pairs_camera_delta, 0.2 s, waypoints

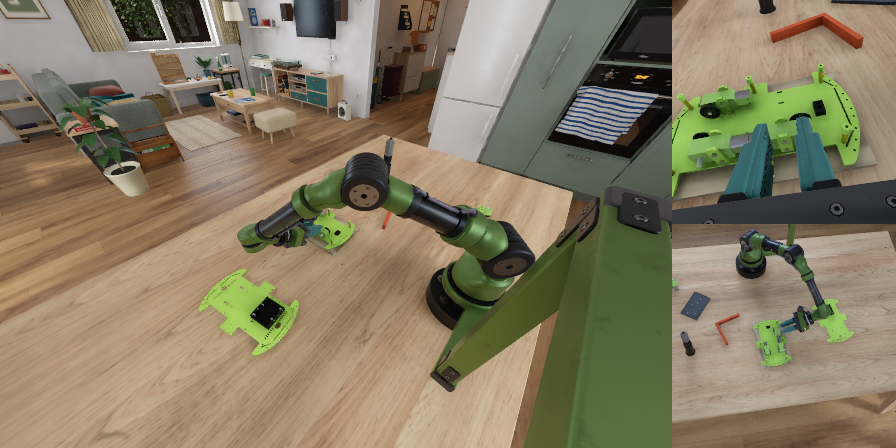R -72 10 711, 57 -11 81, 76 44 -48, 24. Camera 553, 0 -74 -67

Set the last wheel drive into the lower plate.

position x=+104 y=-41 z=-9 rotation rx=+9.2 ry=+9.2 rz=+26.5
